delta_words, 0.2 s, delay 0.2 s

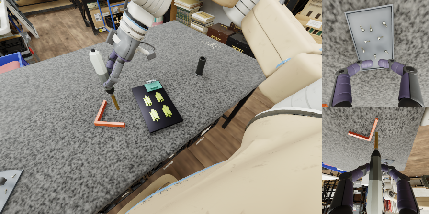R -155 259 302, -58 79 -18, 27 -2 -96, 20, tips 0 -18 145, 0 18 146. L -528 492 75, 0 100 1, -100 0 4, 10, tips 0 14 130, 0 -13 131. Base. Head -37 52. Camera 518, 0 79 61, 100 0 0

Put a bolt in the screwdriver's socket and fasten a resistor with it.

R up 1 tipaway 0 close 15t500532483i500454467 L down 12 near 2 ccw 1t500500500i500500500 B500500500
